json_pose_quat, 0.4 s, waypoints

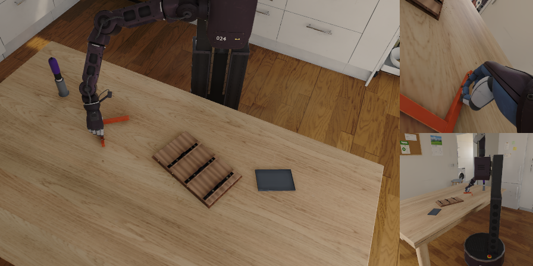R 323 -508 18, 0 0 -100, 96 27 0, 0, tips 14 34 90, 16 44 91, 6 37 55, -8 36 48, -18 35 44. Base. Camera 1238 -165 1208, -62 5 -79, 0 100 6
{"arm": {"position": [0.323, -0.508, 0.018], "rotation": [0.000, -0.604, -0.797, -0.001], "gripper": 0.000, "thumb": [0.014, 0.034, 0.090], "index": [0.016, 0.044, 0.091], "middle": [0.006, 0.037, 0.055], "ring": [-0.008, 0.036, 0.048], "little": [-0.018, 0.035, 0.044]}, "base": [0.000, 0.000, 0.000]}

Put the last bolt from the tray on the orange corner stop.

{"arm": {"position": [0.324, -0.510, 0.016], "thumb": [0.014, 0.036, 0.090], "index": [0.017, 0.038, 0.087], "ring": [-0.008, 0.036, 0.049], "little": [-0.018, 0.034, 0.044]}}
